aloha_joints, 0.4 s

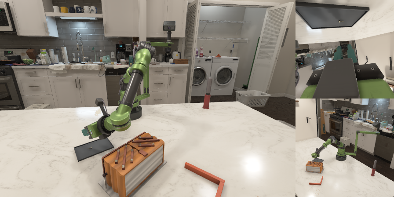R joints 22 49 -34 97 -53 92 -73, 118 -348 94, -87 -8 -48, 10 -100 0, 20. Camera 634 -599 417, -59 74 -33, 78 62 0
[0.383, 0.856, -0.597, 1.700, -0.920, 1.607, -1.278, 0.21]

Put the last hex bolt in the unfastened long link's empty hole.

[0.190, 0.734, -0.609, 2.053, -1.132, 1.169, -0.995, 0.21]
